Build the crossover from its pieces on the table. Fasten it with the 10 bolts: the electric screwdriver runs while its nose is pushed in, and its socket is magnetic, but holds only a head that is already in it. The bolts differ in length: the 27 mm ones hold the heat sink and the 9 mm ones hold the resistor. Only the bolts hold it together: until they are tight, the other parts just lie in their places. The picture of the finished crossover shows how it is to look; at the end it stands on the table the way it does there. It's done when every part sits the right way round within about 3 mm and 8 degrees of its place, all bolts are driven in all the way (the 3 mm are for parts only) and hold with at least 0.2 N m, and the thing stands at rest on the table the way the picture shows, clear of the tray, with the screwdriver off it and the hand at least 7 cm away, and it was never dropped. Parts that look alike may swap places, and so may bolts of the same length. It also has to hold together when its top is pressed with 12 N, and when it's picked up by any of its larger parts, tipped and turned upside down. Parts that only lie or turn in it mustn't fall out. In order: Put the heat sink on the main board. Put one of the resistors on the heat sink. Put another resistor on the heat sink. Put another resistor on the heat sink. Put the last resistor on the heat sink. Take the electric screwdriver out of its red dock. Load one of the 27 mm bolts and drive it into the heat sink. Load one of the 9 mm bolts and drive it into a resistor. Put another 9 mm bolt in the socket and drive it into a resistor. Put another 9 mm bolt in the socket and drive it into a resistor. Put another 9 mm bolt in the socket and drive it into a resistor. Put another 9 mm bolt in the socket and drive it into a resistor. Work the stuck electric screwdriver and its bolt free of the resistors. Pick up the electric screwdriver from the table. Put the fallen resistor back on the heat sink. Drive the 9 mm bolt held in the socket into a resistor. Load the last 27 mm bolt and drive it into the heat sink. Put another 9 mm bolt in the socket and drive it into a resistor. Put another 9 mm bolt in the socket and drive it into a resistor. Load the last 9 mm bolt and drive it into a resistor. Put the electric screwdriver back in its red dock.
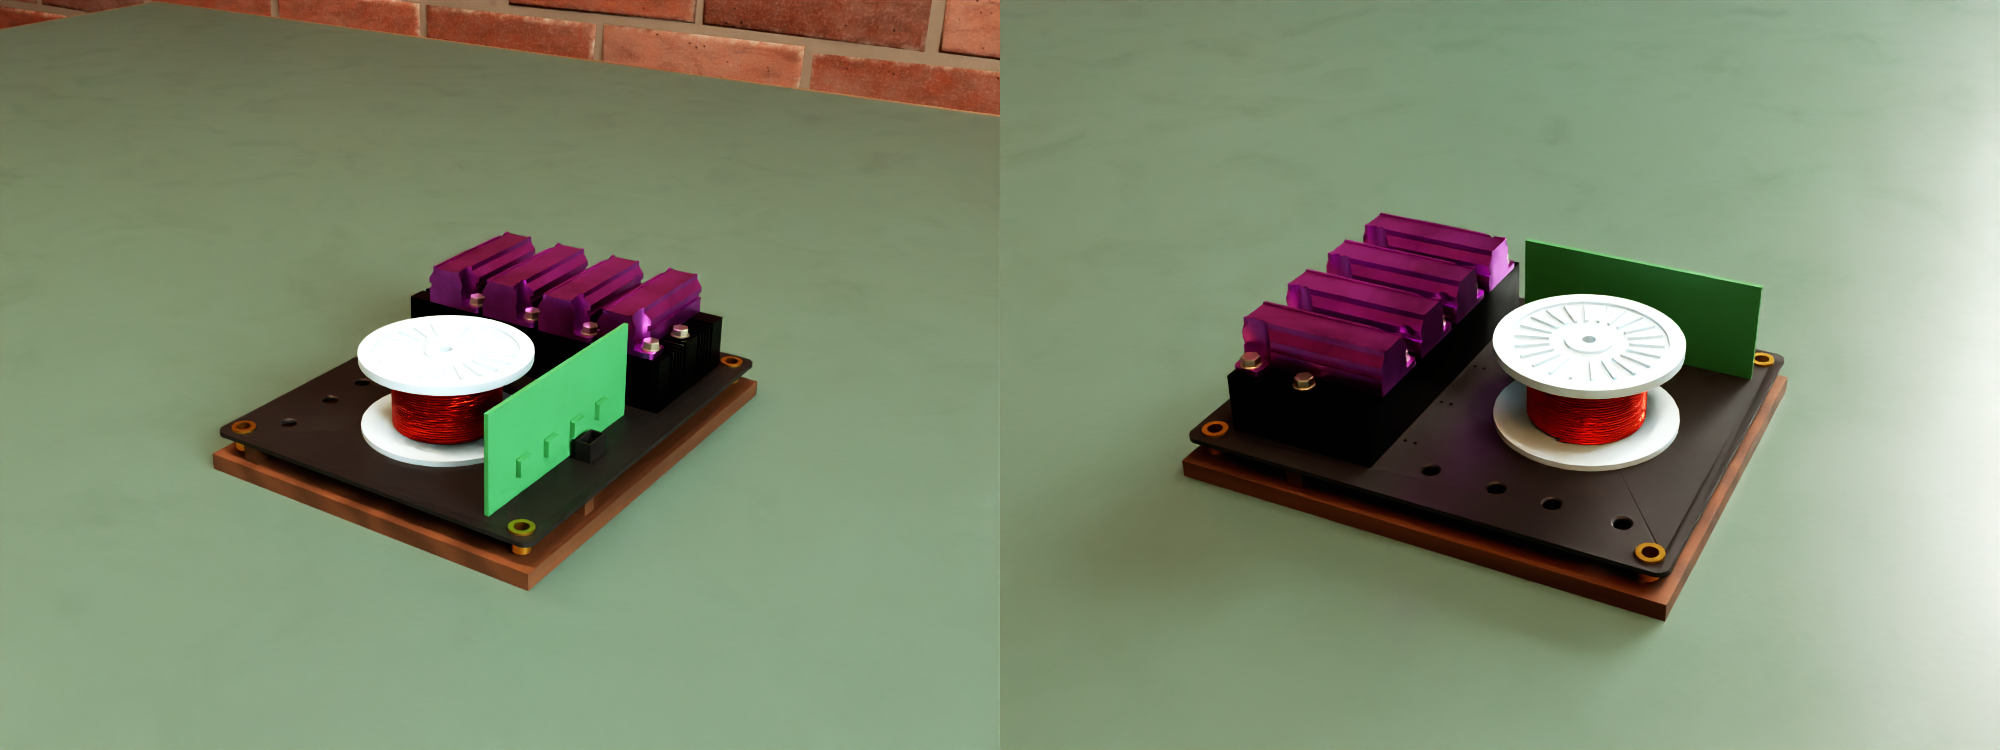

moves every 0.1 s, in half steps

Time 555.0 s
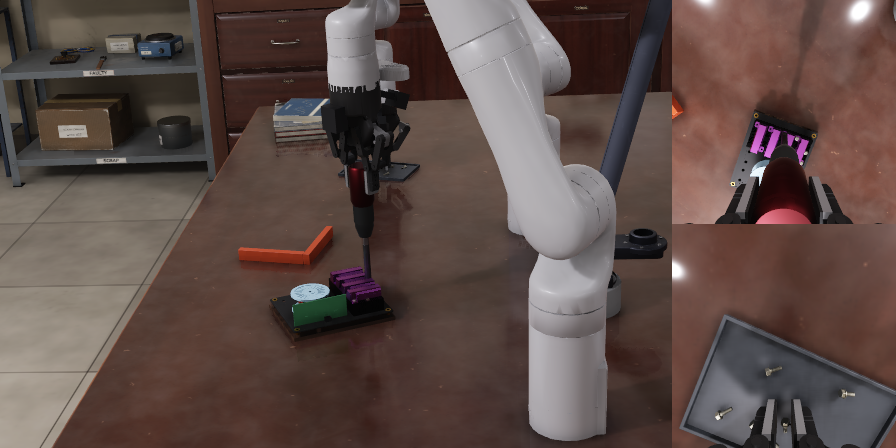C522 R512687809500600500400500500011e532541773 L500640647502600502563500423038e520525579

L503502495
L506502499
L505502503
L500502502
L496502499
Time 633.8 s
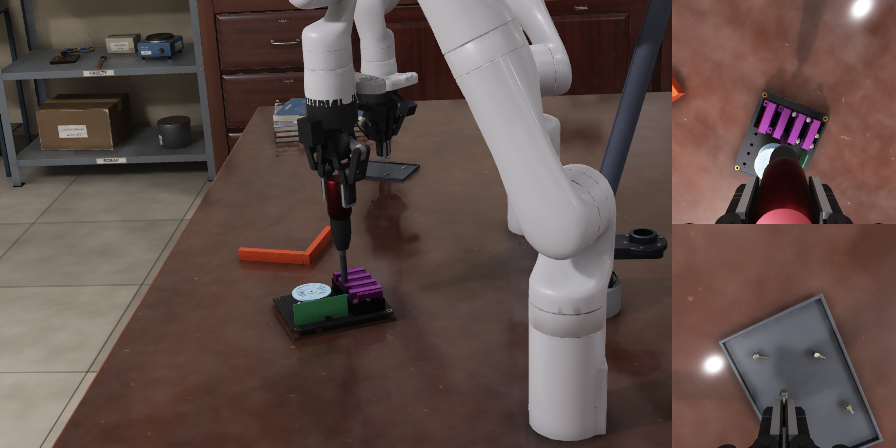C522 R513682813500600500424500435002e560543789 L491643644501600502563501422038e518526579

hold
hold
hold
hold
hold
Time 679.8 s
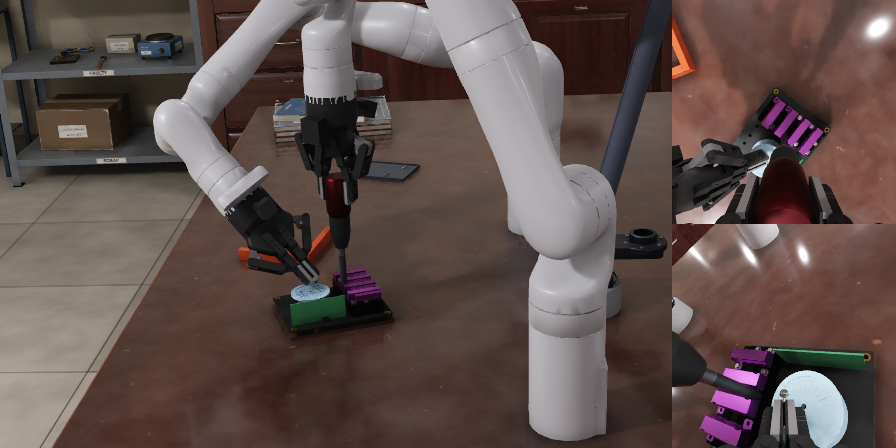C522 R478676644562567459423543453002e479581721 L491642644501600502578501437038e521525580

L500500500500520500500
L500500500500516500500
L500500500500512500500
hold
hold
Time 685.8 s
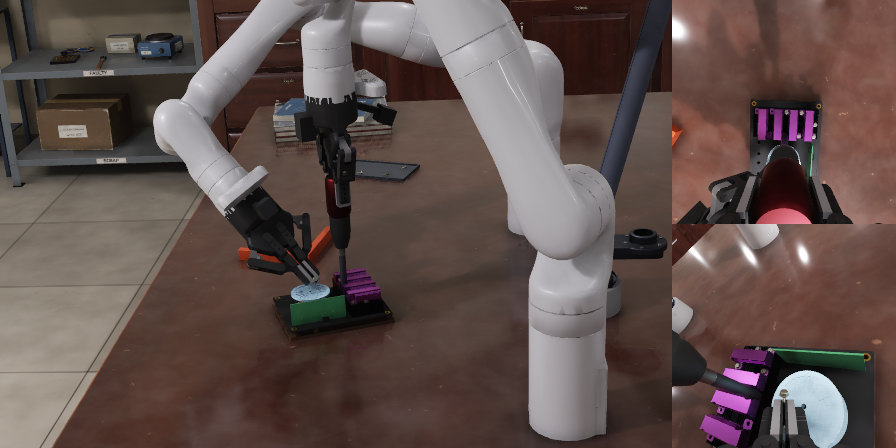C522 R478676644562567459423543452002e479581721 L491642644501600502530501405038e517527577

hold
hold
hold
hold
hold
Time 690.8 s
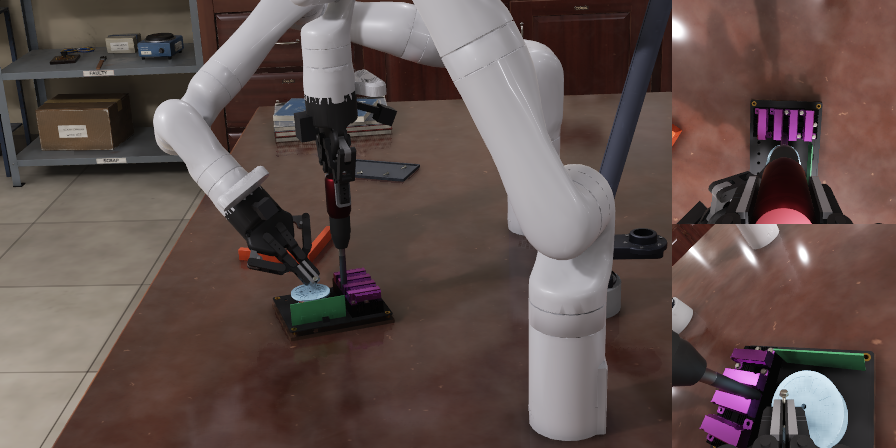C522 R478676644562567459423543452002e479581721 L491642644502600502530501405038e516527577

R498500502
R498494502
R494484511502502500500
R491476522504504499500
R492476540510508498500
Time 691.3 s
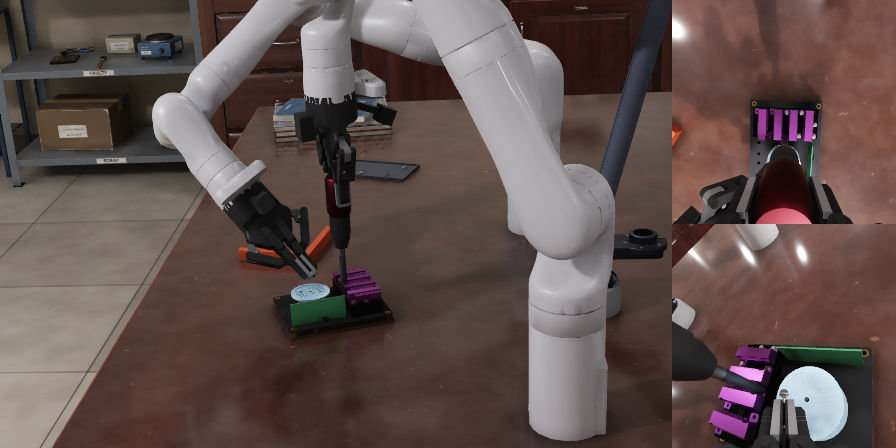C522 R477673646562568459422543454002e480579722 L491642644502600502530501405038e516527577

R499482557516512498500
R505490574522518497500
R509498588528524496500e533440533
R517506597530528495500
R519508600532530497500
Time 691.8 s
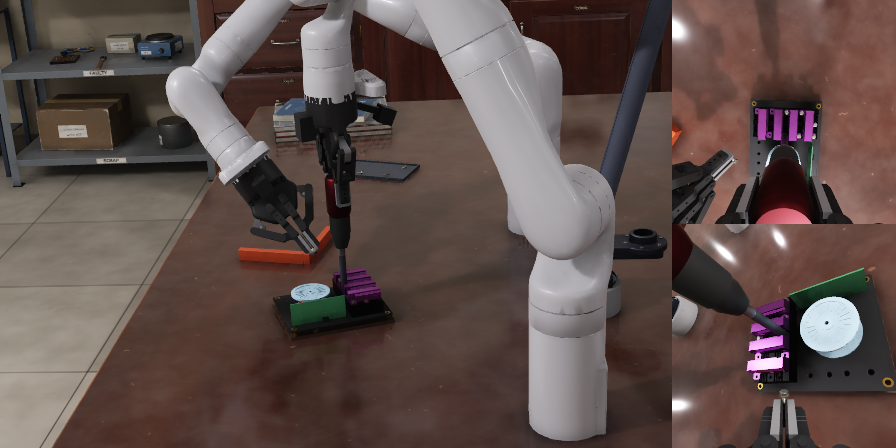C522 R479671665557574463418553479002e487566730 L491642644502600502530501405038e516527577

R520508604532532497500
R518504603530532499500
R518504604530532499500
R520504602528534498500
R520504602528534500500
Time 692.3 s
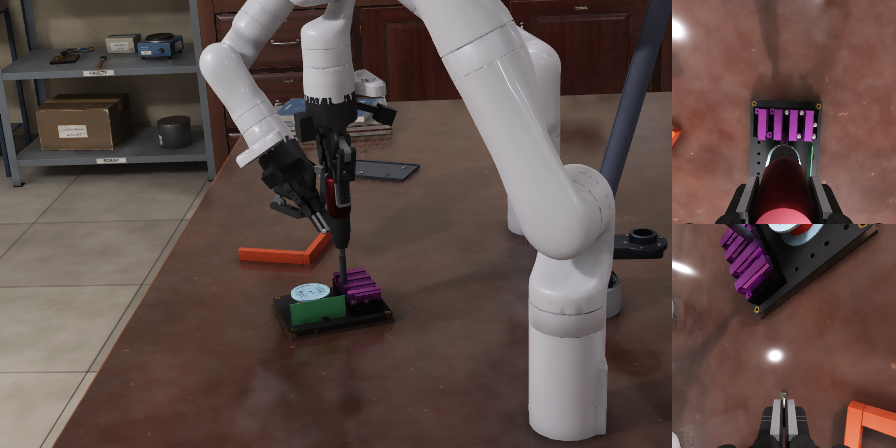C522 R484673692548582468419555519002e498552738 L491642644502600502530501405038e516527577

R518504603528534500500
R517502601526534500500
R518504603526536500500
R518504603527536502500
R518504604525536502500
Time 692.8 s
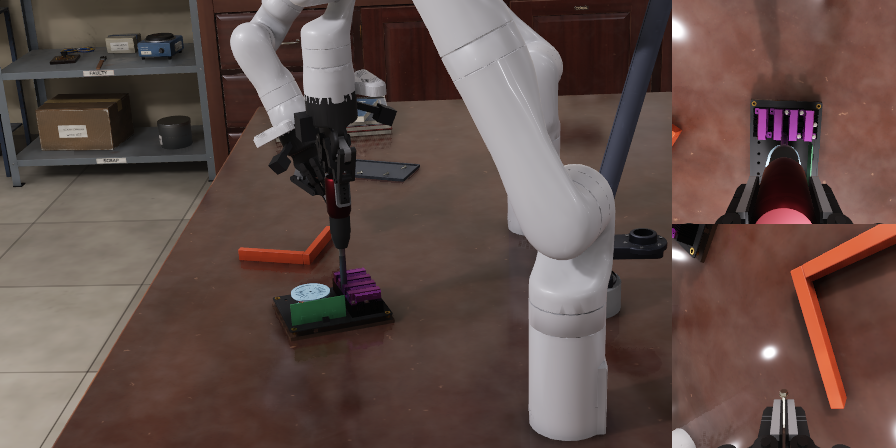C522 R489674719538589475431546556002e509543743 L491642644502600502530501405038e516527577

R518504606523538503500
R516506605523538503500
R516508603523538503500
R518506603523538503500
R518504604521540505500
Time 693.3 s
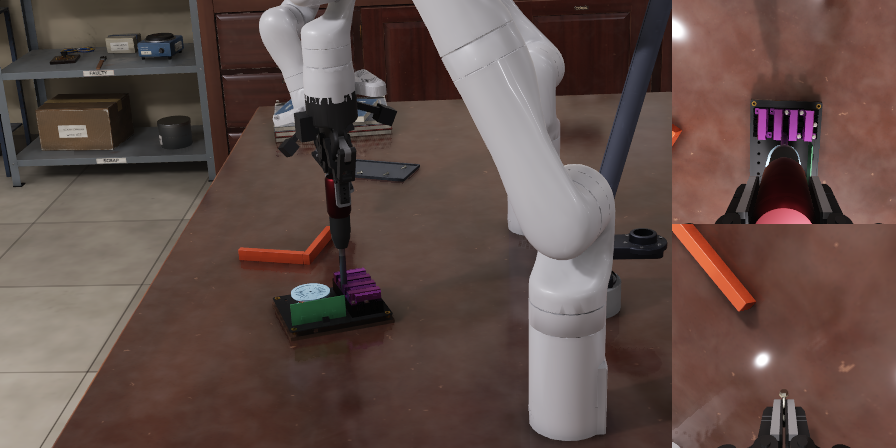C522 R493676746529594481455531584002e517538748 L491642644502600502530501405038e516527577

R518502603519540507500e524486511
R520504604519540505500
R519504600517540505500
R520506602517540507500
R522508602515540508500
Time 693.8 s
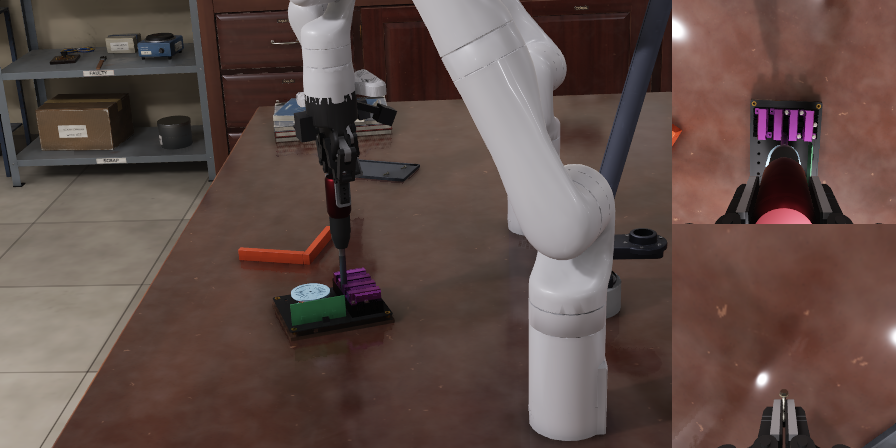C522 R498677773518598488488514598002e522537753 L491642644502600502530501405038e516527577

R520508604515540508500
R516506605514540510500
R514504605514542510500
R514504603512542510500
R516506595509538509500
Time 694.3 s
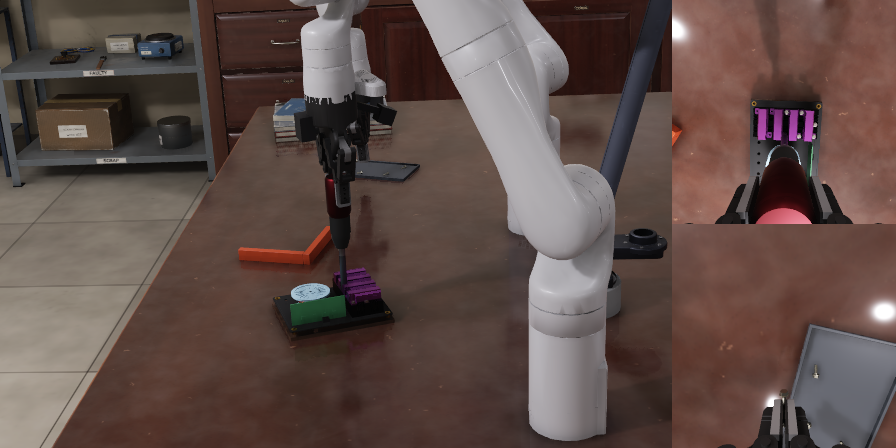C522 R502678800507600495524503597002e526538763 L491642644502600502530501405038e516527577

R515506583509532509500
R512504563507524507500
R507502543505516505500
R506500523503510504500
hold
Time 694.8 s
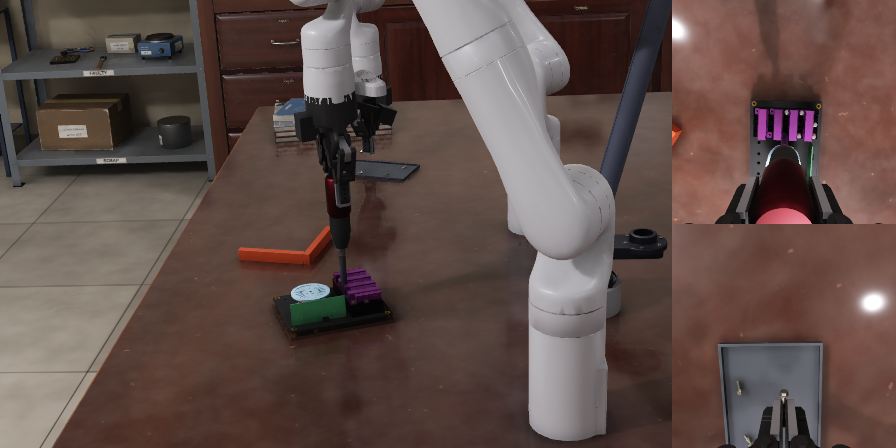C522 R505679815501600499543501590002e529541769 L491642644502600502530501405038e516527577

hold
hold
hold
hold
hold
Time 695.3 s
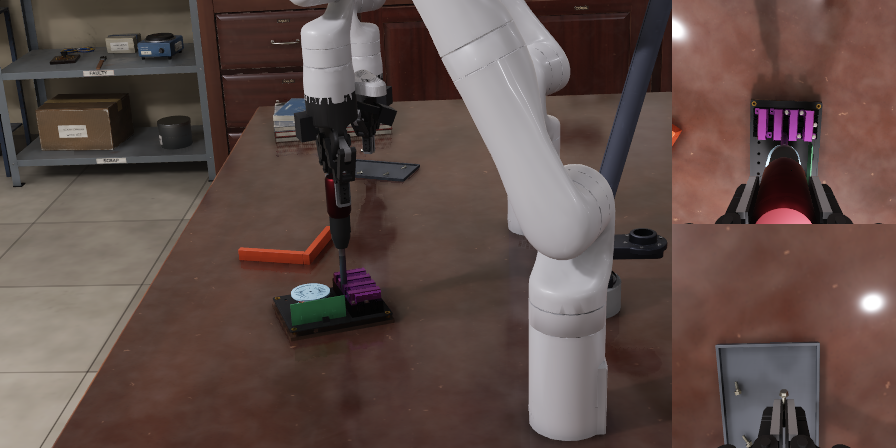C522 R505679815500600500544500590002e529541769 L491642644502600502530501405038e516527577

hold
hold
hold
hold
hold
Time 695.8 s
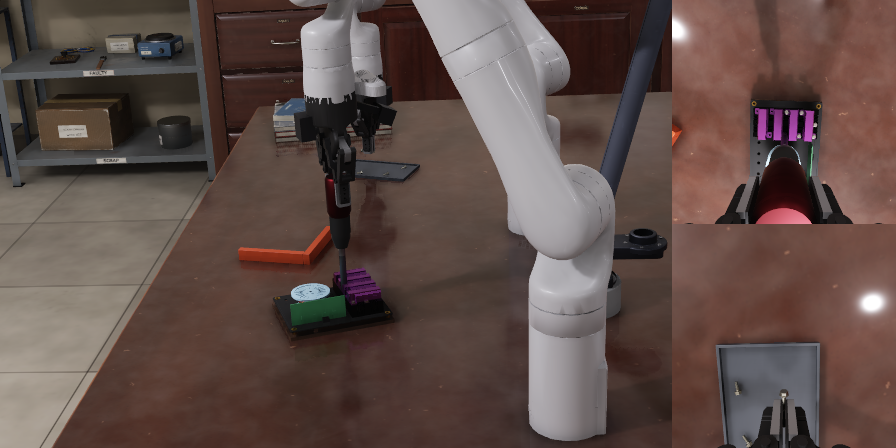C522 R505679815500600500544500590002e529540769 L491642644502600502530501405038e516527577

hold
hold
hold
hold
hold
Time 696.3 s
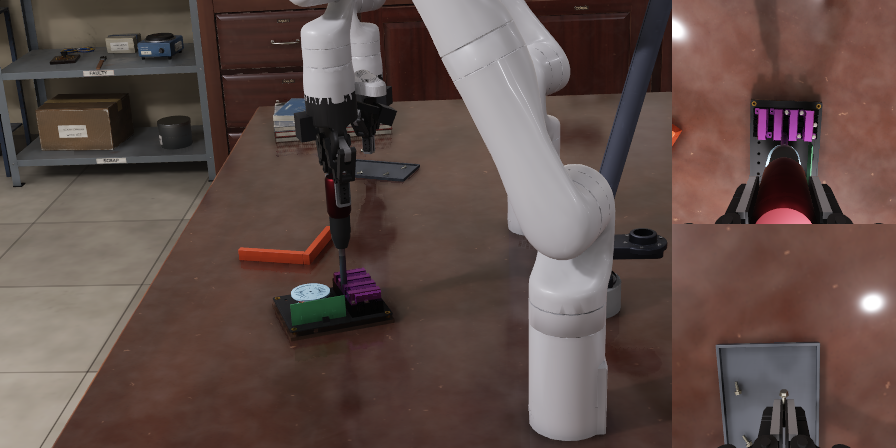C522 R505679815500600500544500590002e529541769 L491642644502600502530501405038e516527577

hold
hold
hold
hold
hold
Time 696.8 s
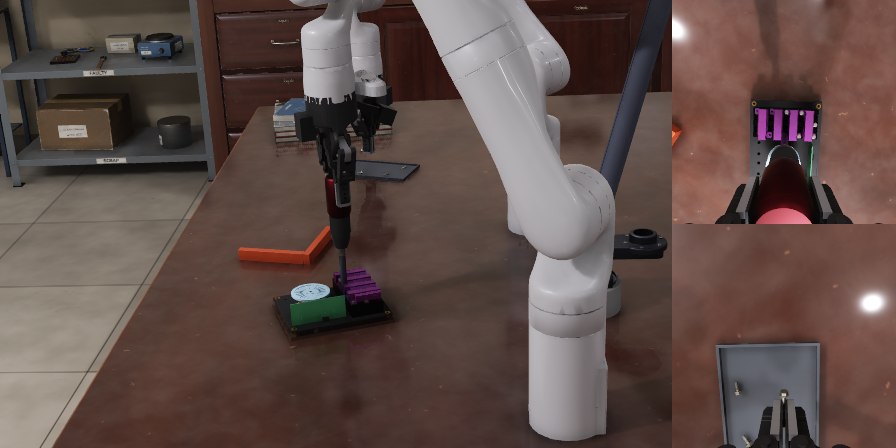C522 R505679815500600500544500590002e529541769 L491642644502600502530501405038e516527578

hold
hold
hold
hold
hold
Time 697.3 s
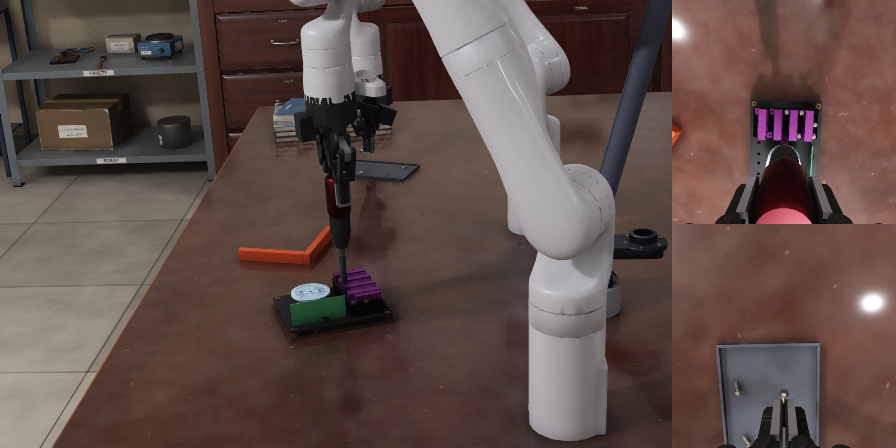C522 R505679815500600500544500590002e529541769 L491642644502600502530501405038e516527577

R500506500
R500518498
R502528498
R502532498
R502528500
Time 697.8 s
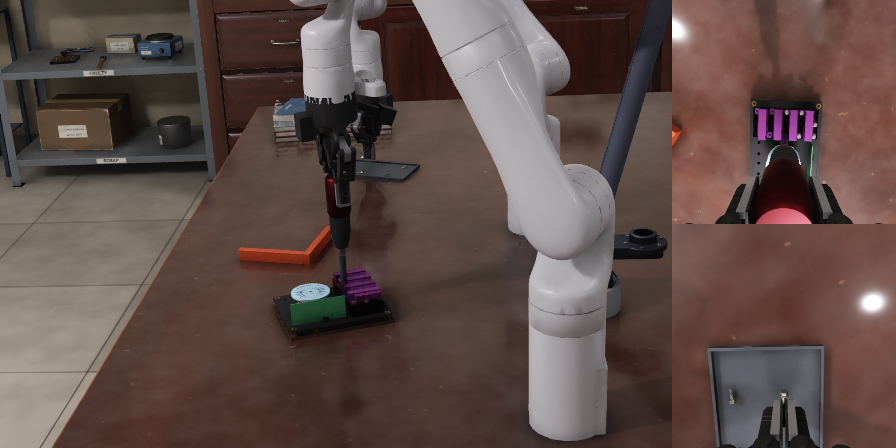C522 R505683815501600500543500590002e528543771 L491642644502600502530501405038e516527577

R502522498
R500512500502500500500
hold
R500502498500500500514
R500500500500500500503
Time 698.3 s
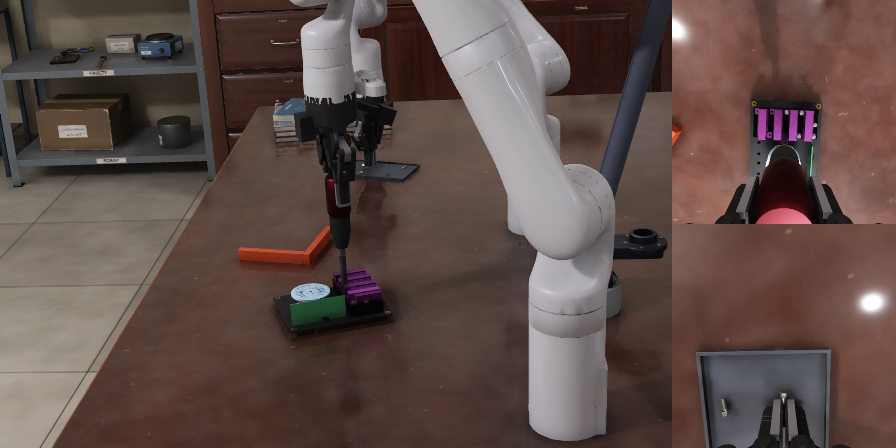C522 R506687815501600500543500590002e526545773 L491642644502600502530501405038e516527578

R500496500
R498486500
R498472502
R498460502
R500460500
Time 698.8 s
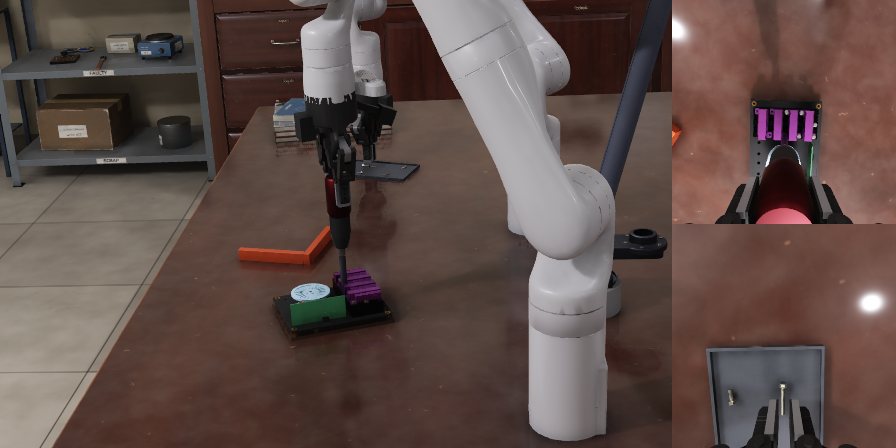C522 R505683815501600500543500590008e528542770 L491642644502600502530501405038e516527577

R500476498
hold
hold
hold
hold
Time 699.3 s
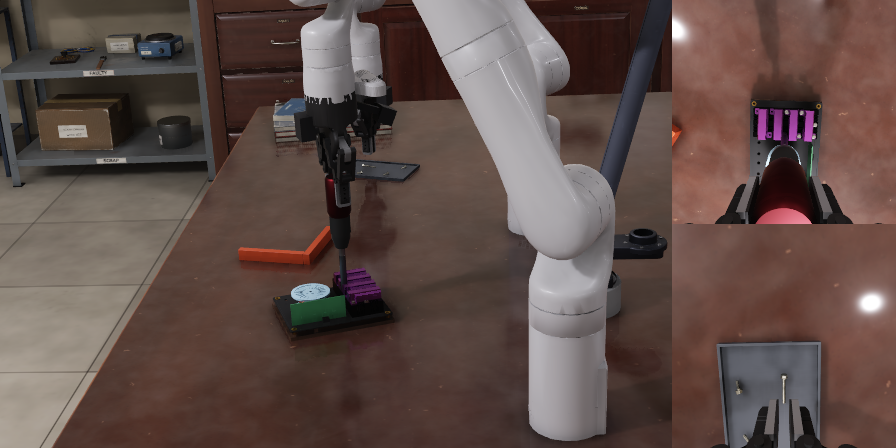C522 R505679815501600500543500590008e529540769 L491642644502600502530501405038e516527577

hold
hold
hold
hold
hold
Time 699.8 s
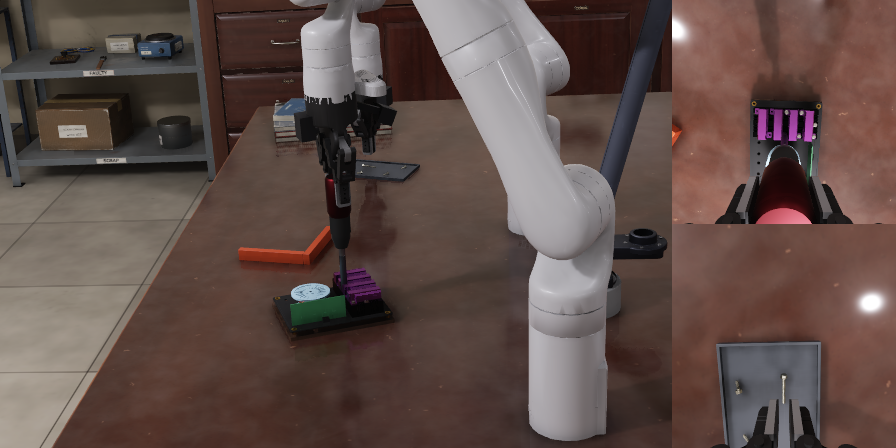C522 R505679815501600500543500590008e529540769 L491642644502600502530501405038e516527577

hold
hold
hold
hold
hold
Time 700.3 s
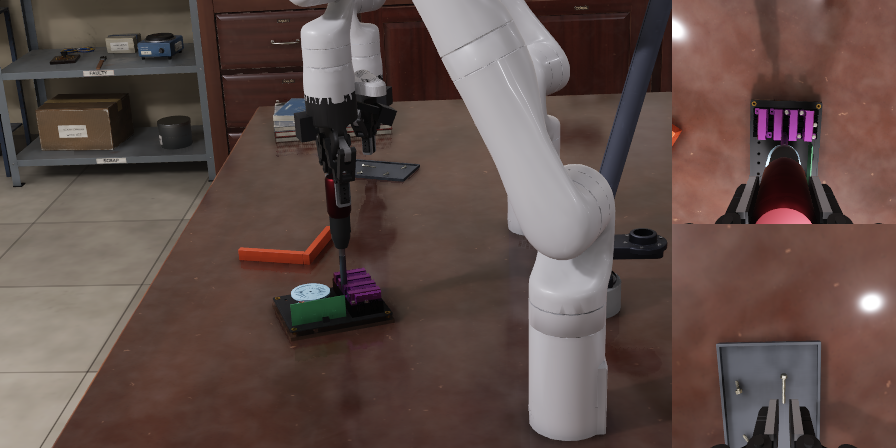C522 R505679815501600500543500590008e529540769 L491642644502600502530501405038e516527577

hold
hold
hold
hold
hold
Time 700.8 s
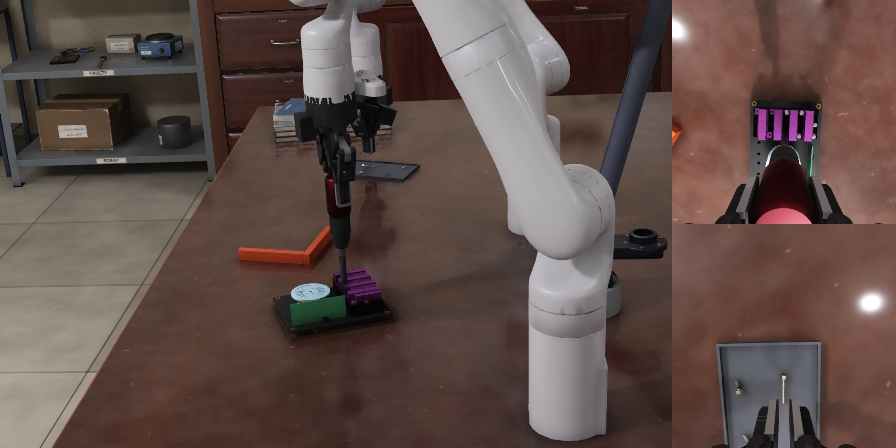C522 R505679815501600500543500590008e529540769 L491642644502600502530501405038e516527577

hold
hold
hold
hold
hold
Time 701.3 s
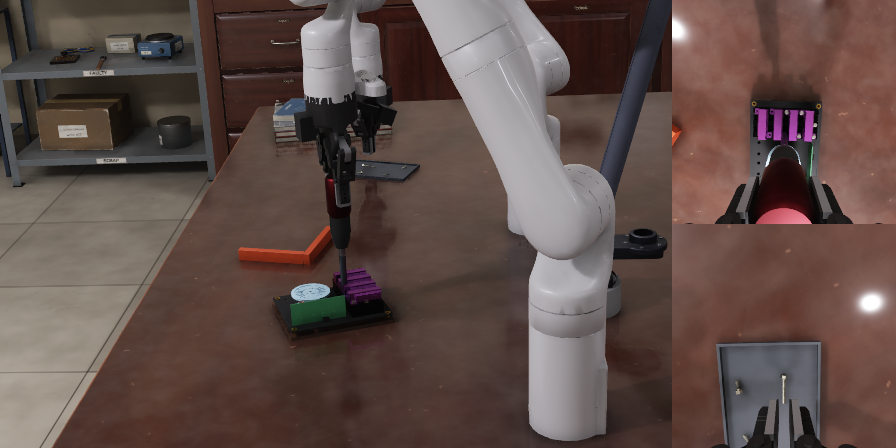C522 R505679815501600500543500590008e529540769 L491642644502600502530501405038e516527577

hold
hold
hold
hold
hold
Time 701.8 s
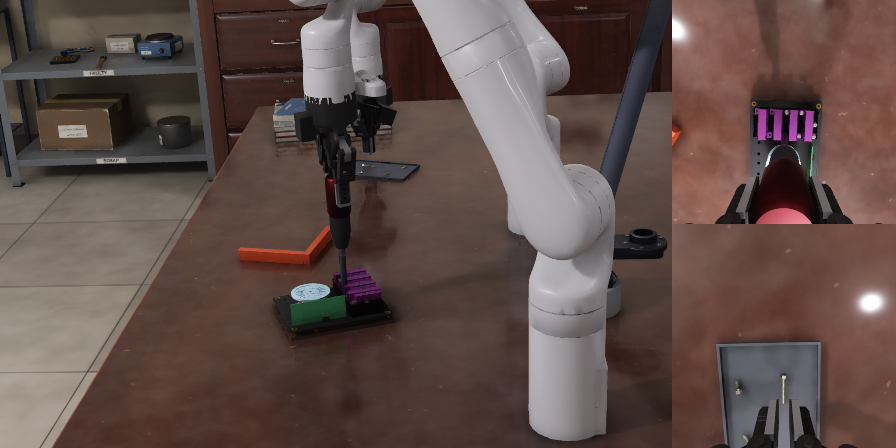C522 R505679815501600500543500590008e529540769 L491642644502600502530501405038e516527577

hold
hold
hold
hold
hold
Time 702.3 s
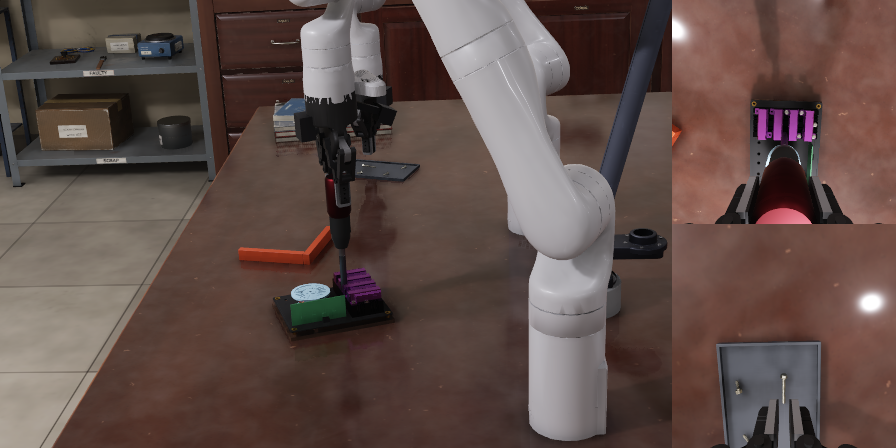C522 R505679815501600500543500590008e529540769 L491642644502600502530501405038e516527577

hold
hold
hold
hold
hold
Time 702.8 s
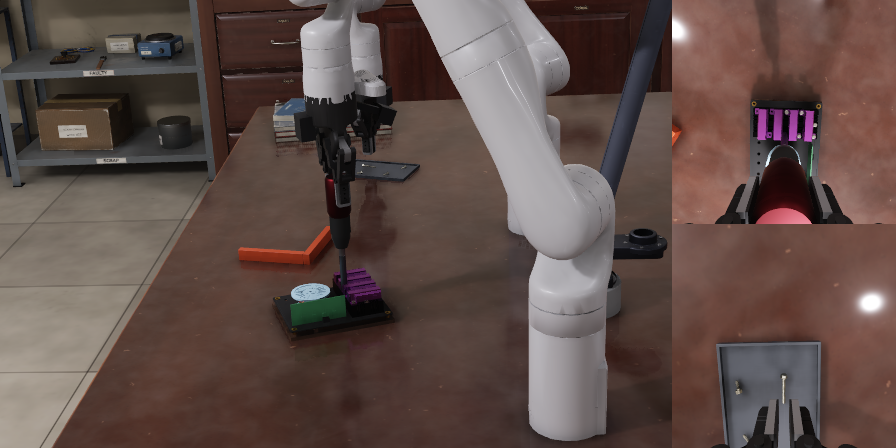C522 R505679815501600500543500590008e529540769 L491642644502600502530501405038e516527577

hold
hold
hold
hold
hold
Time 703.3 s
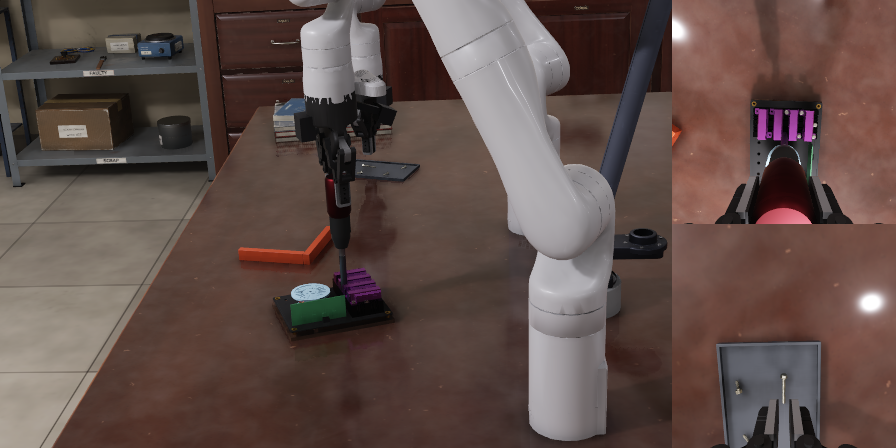C522 R505679815501600500543500590008e529540769 L491642644502600502530501405038e516527577

hold
hold
hold
hold
hold
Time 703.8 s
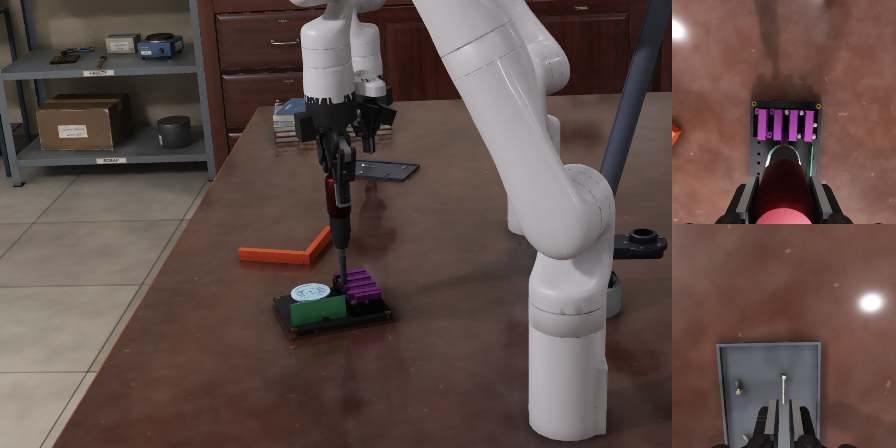C522 R505679815501600500543500590008e529540769 L491642644502600502530501405038e516527577

hold
hold
hold
hold
hold
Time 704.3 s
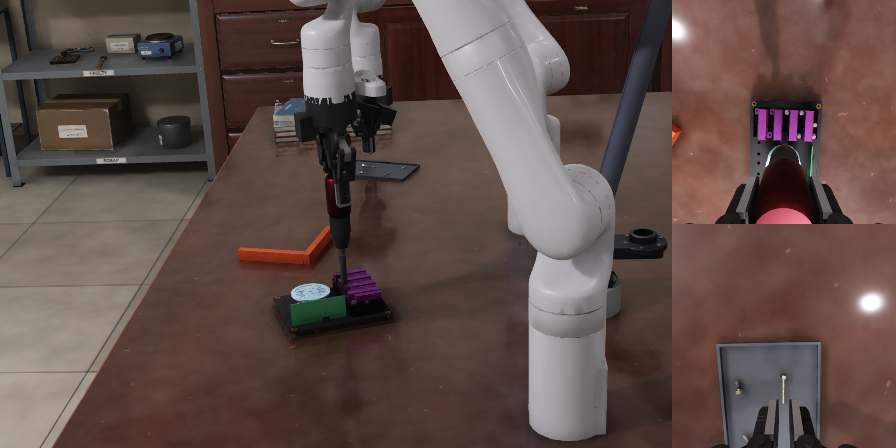C522 R505679815501600500543500590008e529540769 L491642644502600502530501405038e516527577

hold
hold
hold
hold
hold
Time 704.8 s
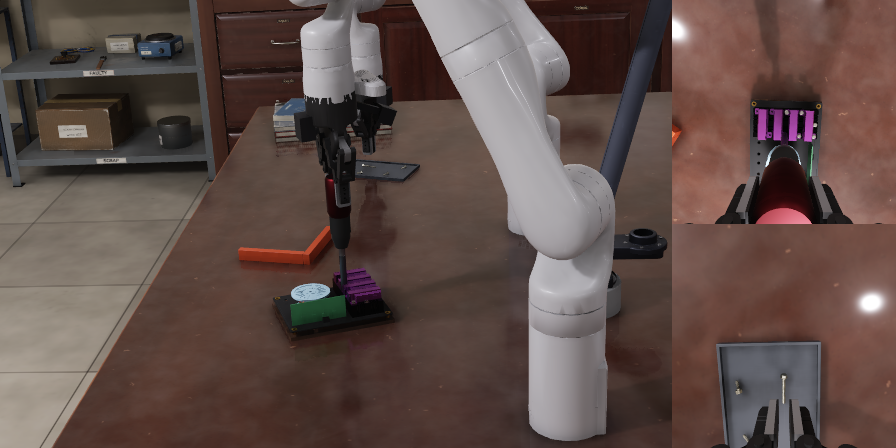C522 R505679815501600500543500590008e529540769 L491642644502600502530501405038e516527577

hold
hold
hold
hold
hold
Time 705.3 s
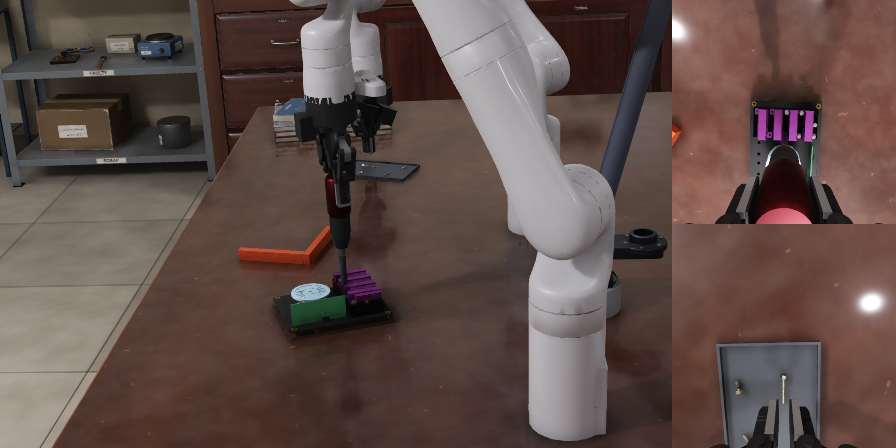C522 R505679815501600500543500590008e529540769 L491642644502600502530501405038e516527577

hold
hold
hold
hold
hold
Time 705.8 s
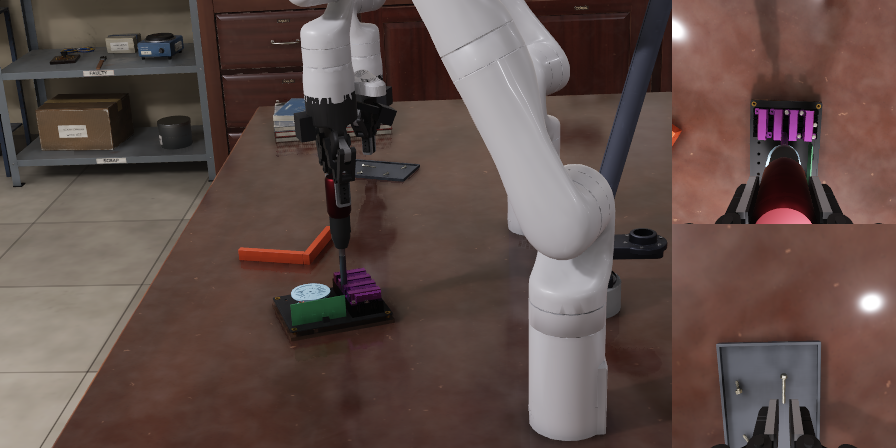C522 R505679815501600500543500590008e529540769 L491642644502600502530501405038e516527577

hold
hold
L500500500500498500500
L500500500500494500500
L500500500500486500500
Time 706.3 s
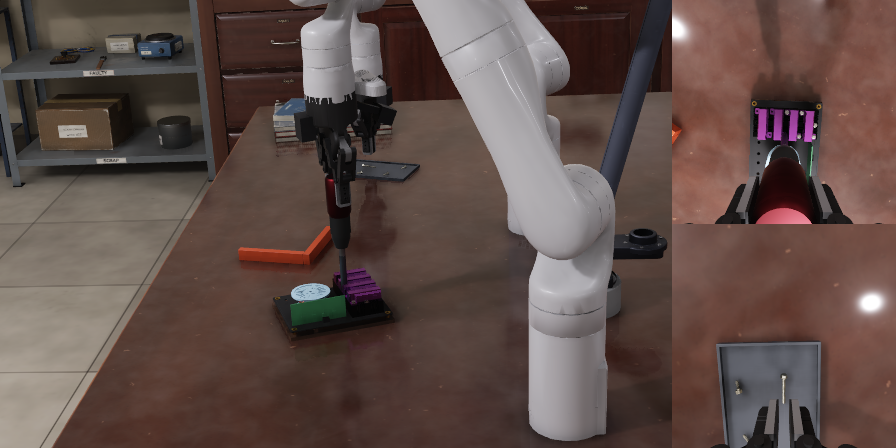C522 R505679815501600500543500590008e529540769 L491642644502600502531501405038e517527578

L500500500500478500500
L500500500500470500500
L500500500500464500500e502500502
L498500500500460500500
L498500498500458498500
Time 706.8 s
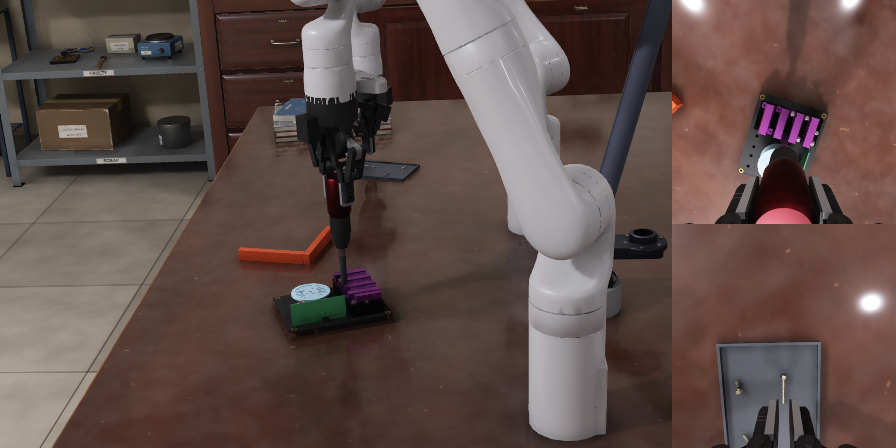C522 R505679815501600500543500590008e529540769 L491642644501600502557501418038e518526578

L500500500500460500500
L500500500500466500500
L500500500500474500500
L498500500500482500500
L498500500500490500500
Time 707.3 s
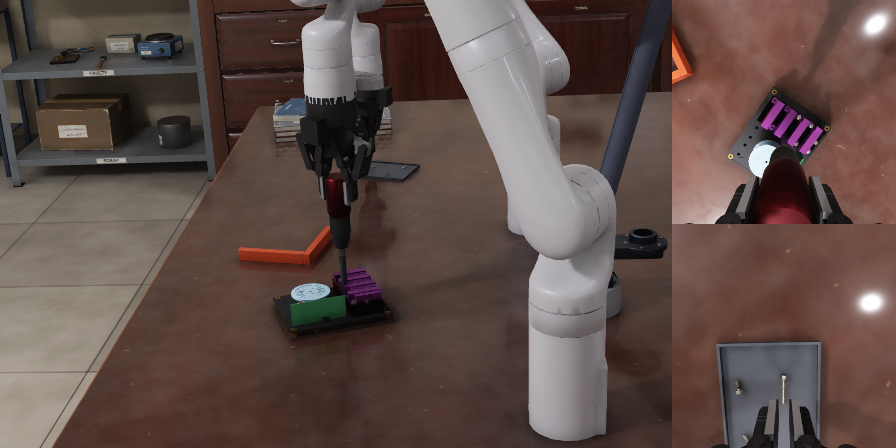C522 R505679815501600500543500590008e529540769 L491642644501600503576501435038e521525579

hold
L500500500
hold
hold
hold
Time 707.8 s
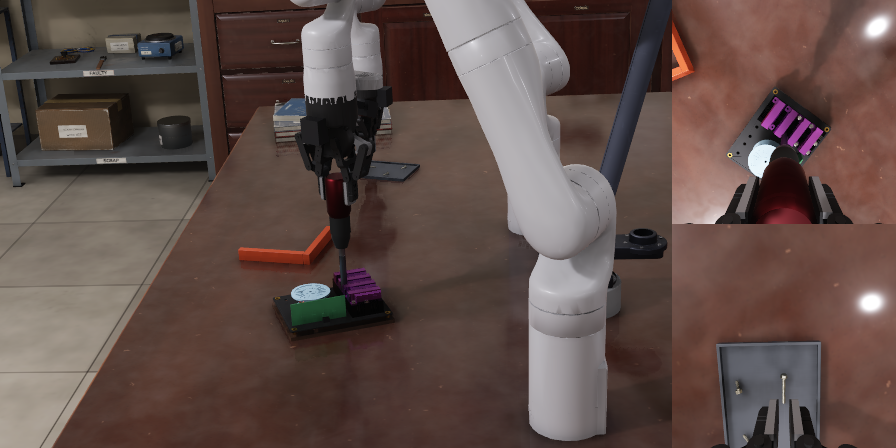C522 R505679815501600500543500590008e529540769 L491642644501600503578501438038e521525579

hold
hold
hold
hold
hold
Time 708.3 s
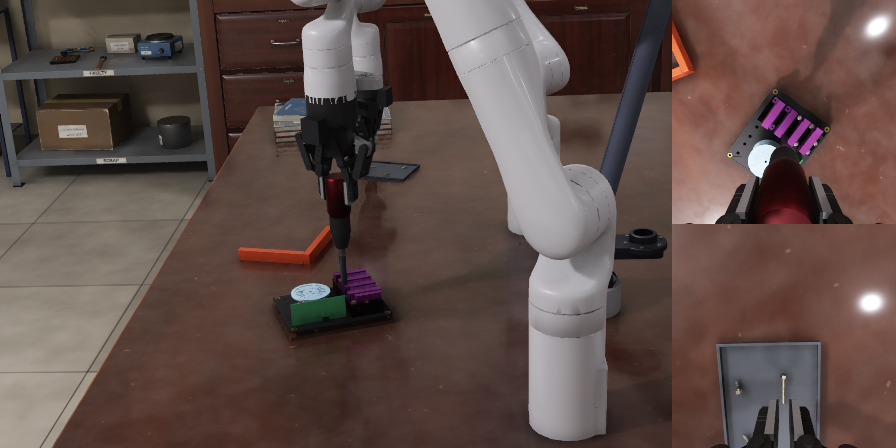C522 R505679815501600500543500590008e529540769 L491642644501600502578501438038e521525579

hold
hold
hold
hold
hold
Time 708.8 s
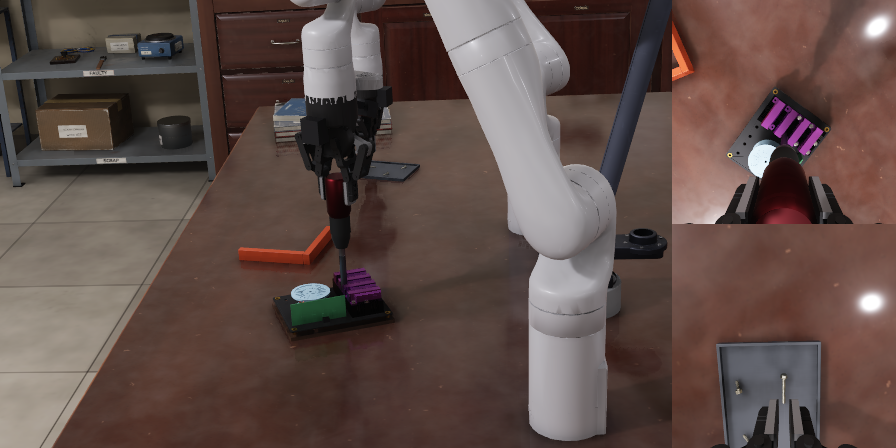C522 R505679815501600500543500590008e529540769 L491642644501600502578501438038e521525579

hold
R500500500500500500492
R497500490498496500500
R494498477496490499500
R493496455493480495500
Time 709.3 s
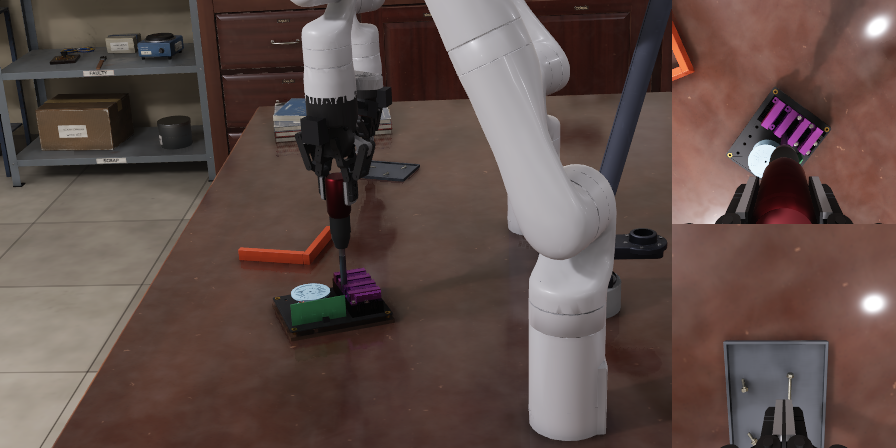C522 R505679813501600499541501591000e529540768 L491642644501600503578501437038e521525579

R490496433491470493500
R484498411487460494500
R483498401483456493500
R482496396481452493500
R482498394479452495500
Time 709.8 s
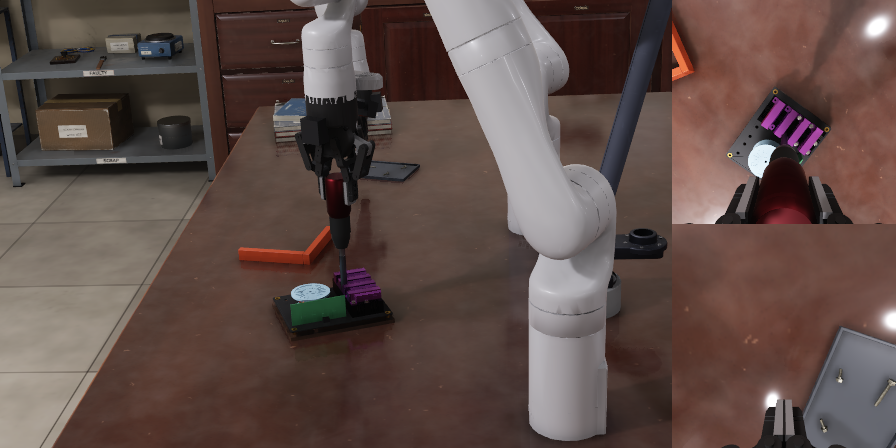C522 R501678790509599488507511599000e527538763 L491642644501600502578501438038e521525579

R482494396479452497500
R483492391477454497500
R483492391477454497500
R484494393475454498500
R482498394474454500500
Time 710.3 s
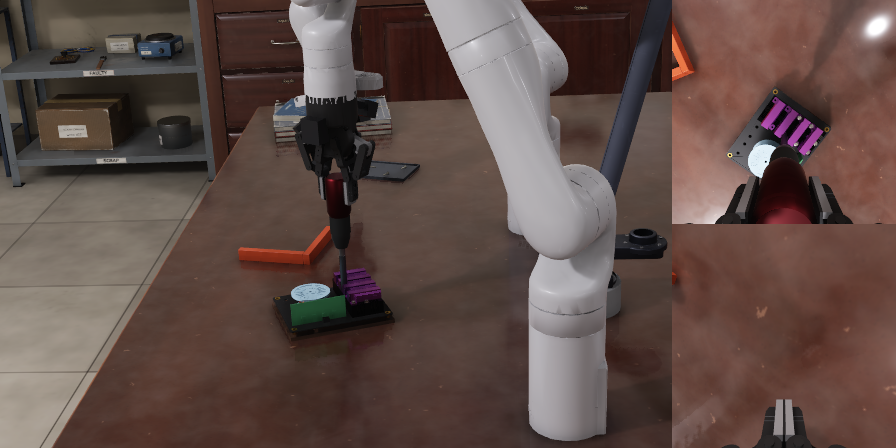C522 R497676763519595475466530589000e524538760 L491642644501600502578501438038e521525579

R482498394472456502500e473516496
R481498392472456504500
R482498394470456505500
R482496396471458506500
R482496394471460508500
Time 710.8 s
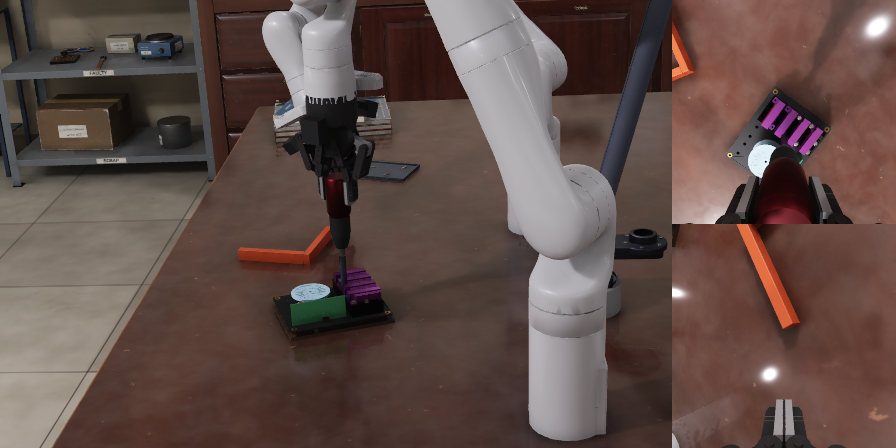C522 R492676735529588462434547558000e517543759 L491642644501600502578501437038e521525579

R481494392469460509500
R484494393467460509500
R482492394467460511500
R482492394467462511500
R482494394466464513500
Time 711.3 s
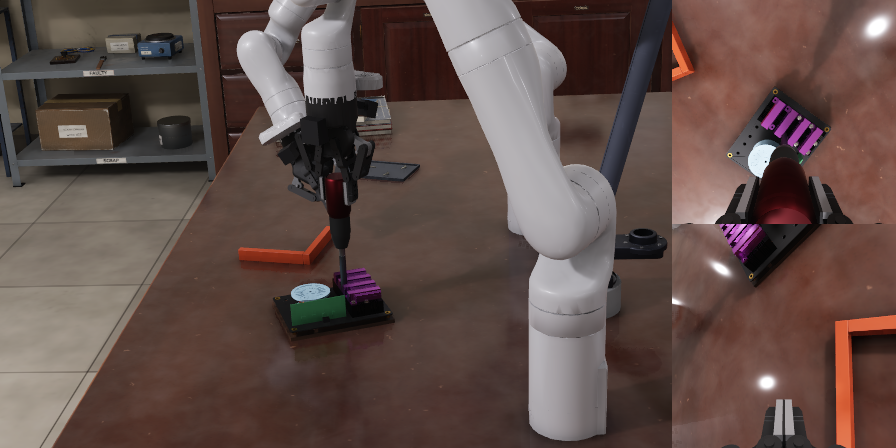C522 R487674707537579451415550516000e507552759 L491642644501600503578501438038e521525579

R482496396464464514500
R482494396464466516500
R484492393464466516500
R484494395462468518500
R484498393462470518500
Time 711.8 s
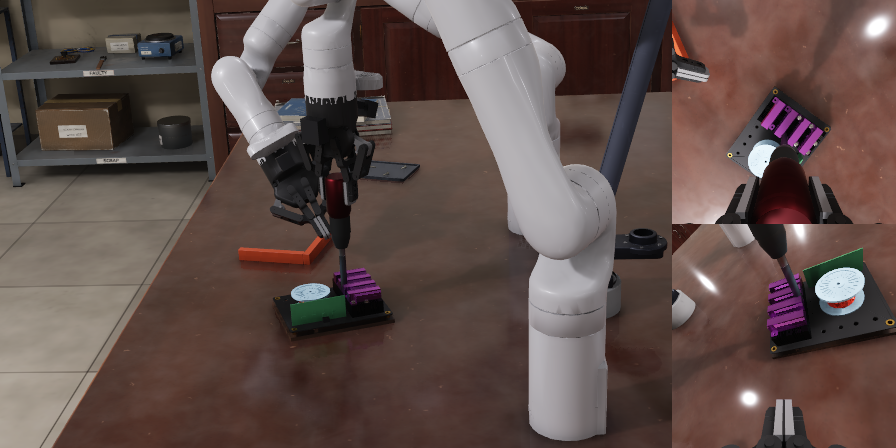C522 R483672679545567440411536473000e495566759 L491642644501600503578501437038e521525579

R482498396462472518500
R483498391461472520500
R485500401463474520500
R490504410468478517500e461564470
R495508428476486512500
